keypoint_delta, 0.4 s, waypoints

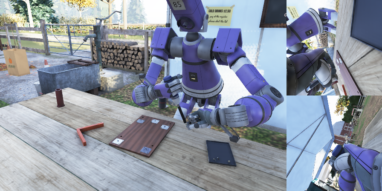R 166 210 751, 91 -42 3, 0 -8 -100, 0, tips 35 64 103, 20 38 68, 5 37 67, -9 33 62. L 177 414 735, -88 46 15, -21 -9 -97, 0, tips 18 -41 106, 20 -53 107, 7 -44 64, -10 -42 57. Base. Camera 498, 0 35 94, 100 0 0

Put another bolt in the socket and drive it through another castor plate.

R500499500500501500500501500t500502499i501507490m499507491r499511492 L499495501t500497499i500503498m500500501r500500500 B500500500
